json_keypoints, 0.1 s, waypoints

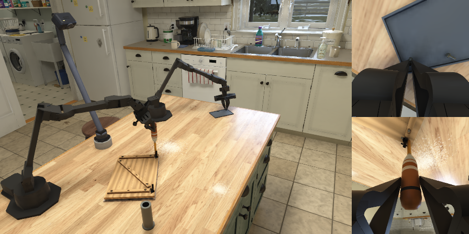R 362 24 189, 26 43 -86, -85 53 0, 31. L 469 762 16, 11 5 -99, -86 -49 -12, 2. Camera 1051 -849 784, -48 76 -44, 86 51 -5
{"right": {"points": [330.0, -28.0, 292.6, 383.2, 10.3, 188.9, 339.9, 37.1, 189.2]}, "left": {"points": [455.3, 755.3, 135.1, 458.9, 756.1, 14.6, 478.1, 767.1, 17.3]}}

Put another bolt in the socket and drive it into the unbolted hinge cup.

{"right": {"points": [329.5, -27.4, 293.2, 381.2, 11.2, 189.3, 341.8, 36.0, 189.4]}, "left": {"points": [455.1, 755.4, 135.3, 459.8, 756.6, 15.0, 477.0, 766.4, 17.5]}}
